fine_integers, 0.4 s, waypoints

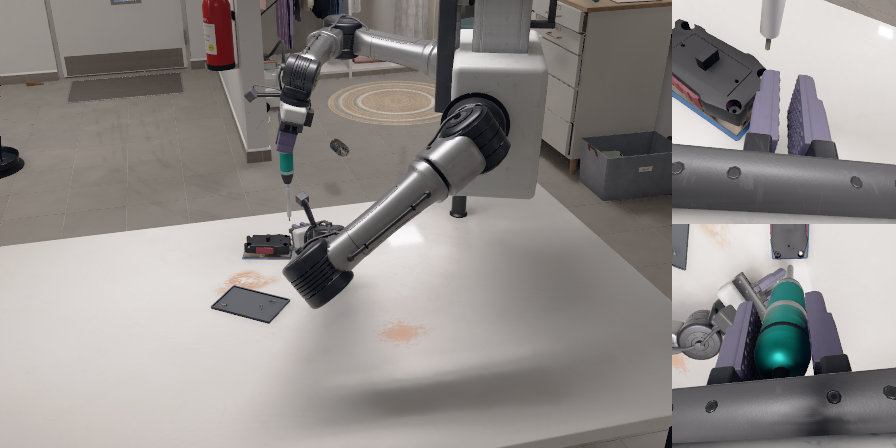R 468 -42 288, 26 7 -96, 26 -97 0, 32. L 438 -30 66, 57 -77 -28, -81 -59 0, 11. Base. Camera 62 1578 948, 16 -87 -46, -99 -17 -2
46776,-4215,28827,-30494,-4052,-4135,3191,43755,-2990,6617,19217,-9713,14438,1071,0,0,0

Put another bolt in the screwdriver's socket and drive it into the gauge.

53959,-4726,28138,-30301,-4948,-4129,0,46016,-2962,7585,19384,-9808,14300,571,-22,1,-5
